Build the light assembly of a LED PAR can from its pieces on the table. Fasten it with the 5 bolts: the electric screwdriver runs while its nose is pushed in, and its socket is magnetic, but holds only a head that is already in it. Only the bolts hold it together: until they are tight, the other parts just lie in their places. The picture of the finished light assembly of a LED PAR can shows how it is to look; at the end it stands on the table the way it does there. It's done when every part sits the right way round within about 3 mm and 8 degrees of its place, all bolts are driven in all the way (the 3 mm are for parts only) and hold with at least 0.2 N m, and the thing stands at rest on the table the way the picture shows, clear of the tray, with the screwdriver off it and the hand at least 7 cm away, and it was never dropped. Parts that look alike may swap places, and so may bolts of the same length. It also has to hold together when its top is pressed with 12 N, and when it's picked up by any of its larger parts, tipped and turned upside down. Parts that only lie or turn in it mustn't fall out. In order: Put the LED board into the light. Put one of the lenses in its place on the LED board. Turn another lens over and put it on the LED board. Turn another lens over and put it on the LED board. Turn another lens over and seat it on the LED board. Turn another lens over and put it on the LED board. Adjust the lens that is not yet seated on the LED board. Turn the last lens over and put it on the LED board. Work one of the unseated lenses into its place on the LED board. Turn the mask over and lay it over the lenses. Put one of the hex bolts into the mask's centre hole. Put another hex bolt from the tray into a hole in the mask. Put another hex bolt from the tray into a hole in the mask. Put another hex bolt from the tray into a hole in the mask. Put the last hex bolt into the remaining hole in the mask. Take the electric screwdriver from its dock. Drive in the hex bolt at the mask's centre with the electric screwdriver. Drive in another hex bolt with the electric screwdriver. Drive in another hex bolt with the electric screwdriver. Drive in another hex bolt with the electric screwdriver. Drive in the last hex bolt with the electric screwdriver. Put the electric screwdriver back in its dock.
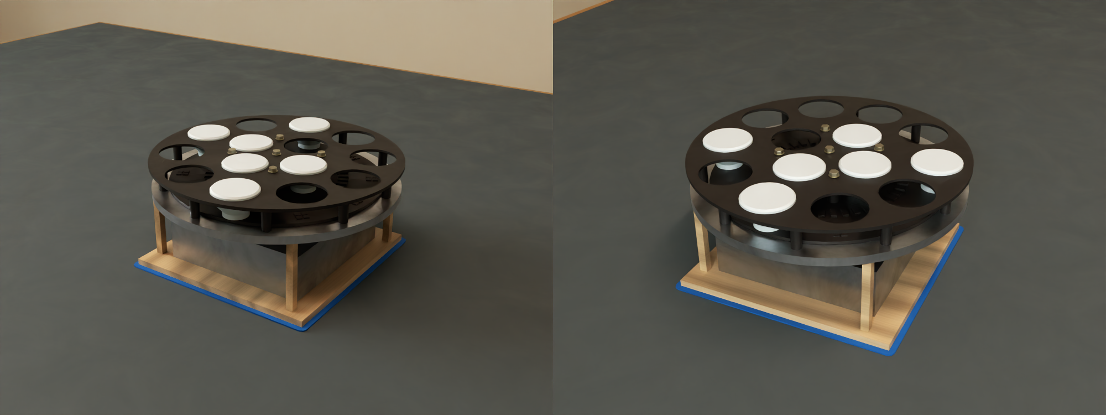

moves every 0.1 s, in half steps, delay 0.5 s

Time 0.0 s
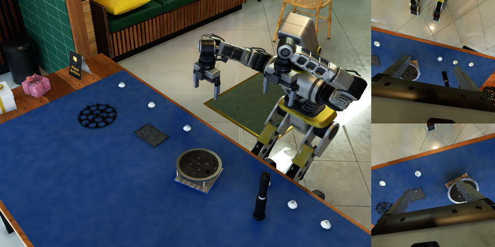C540 R521752610500600500568501427110e526729674 L590732572500600500569500427110e652711559

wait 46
R500496500 L500496500
R500488500 L500488500e500488500
R500478500e500476500 L500478500e500476500
R500468500e500466502 L500468500e500466498
R500458500e500458500 L500458500e500458498
R500448500e500448500 L500448500e500448498
R500442500e498440500 L500442500e500440498
R500436500e498434501 L500436500e500432498
R500430500e494428501 L500430500e501424494
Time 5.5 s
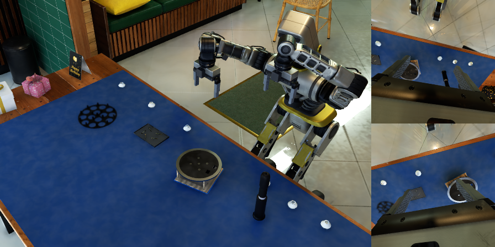C540 R521749610500600500568501427110e526726674 L590729572500600500569500427110e652708560

R500426500e489424502 L500426500e503418488
R500426500e485420502 L500426502e501414480
R500428498e479418503 L500428500e499410471
R500430498e472420504 L500428500e499410463
R500434498e468420505 L498432500e497410454
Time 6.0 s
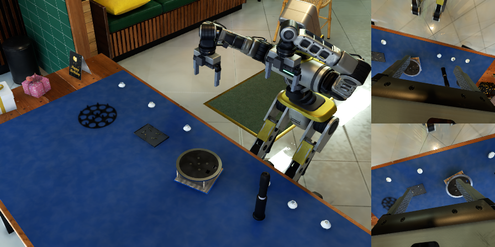C540 R521733610500600500568500427110e527713674 L590713572500600500569500427110e652695561

R500440498e463424507 L498438501e494414447
R499448498e459430508 L498446500e494420439
R499458498e455438507 L500454500e495426437
R499468498e455448507 L500464500e495436435
R500478498e457458508 L498474500e495448437
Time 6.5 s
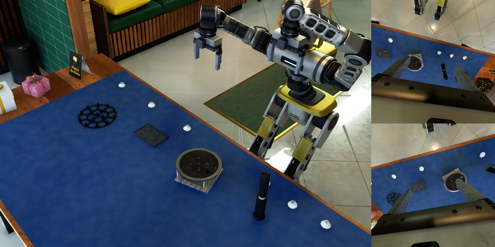C540 R521714610500600500568500427110e530695673 L590694572498600500569502427110e653678566

R500488498e461472507 Le493462443
Re468484506 Le497474454
Re476490504 Le500482467
hold
hold
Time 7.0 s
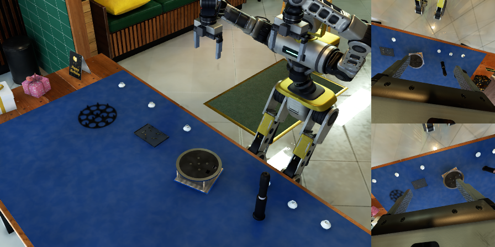C540 R521702610500600500568500427110e531682673 L590683572498600500569501427110e653665566

hold
L500496500 B500500501
R501498496500498500500 L504498499 B499500508
R508498483500496500500 L514498493500496500500 B496500522
R519500465500492500500 L528498486500492500500 B493500537
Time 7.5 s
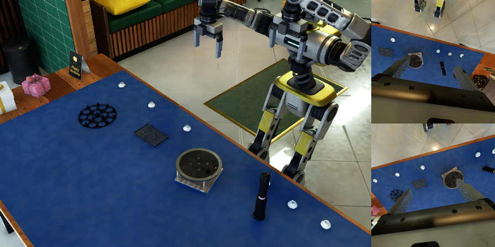C540 R522702610500600500568500427110e526678674 L589682572500600500569500427110e653660559

R527498455500488500500 L540498481500488500500e539498493 B491500550
R529498456500488500500 L541500483500488500500 B490499560
R526500461500490502500 L537500491500490500500e539498499 B488499567
R524500469500492502500 L530500495500492500500 B487499572
R522498479500494500500 L523498497500492500500 B487499574
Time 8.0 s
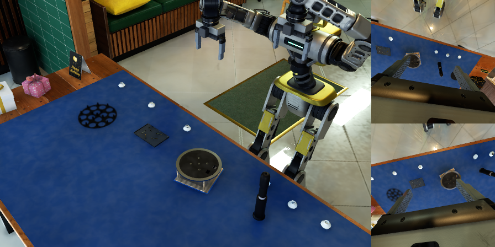C540 R525702603500600500572500431110e527678670 L595682570500600500573500432110e657661560

R515498489500496500500 L515498498 B488499573
R501502496 B489499569
R491500504498502500500 L492498500500502500500 B490499561
R483500512498504500500 L482500500500504500500 B491500551
R470500520500508500500 L471500499500508500500 B493500539
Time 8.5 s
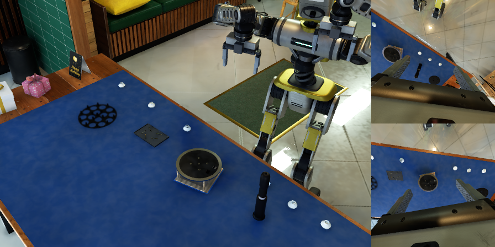C540 R555701574499600501591501458110e538677641 L632682566500600500591500459110e692661572

R461500523500510500500 L464500497500510500500 B496500525
R455500526500512500500 L456500495500512500500 B499500511
R455500526500510498500 L456500495500512500500 B507500506
R469500519500508498500 L472500497500508500500 B520500511
R494502501502502500500 L495502495500502500500 B534501521
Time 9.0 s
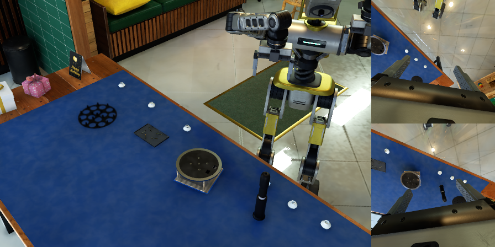C540 R579702563499600500598501479110e550677622 L656682572500600500598500480110e716661592

R516502483502496500500 L514504493500496500500 B546501530
R526502480502494500500 L524502496500492500500 B555502536
R522500487500494500500 L520500503500494500500 B561502539
R515502491500494500500 L514500503502496500500 B562502540
R510502494 L508500502 B560502539
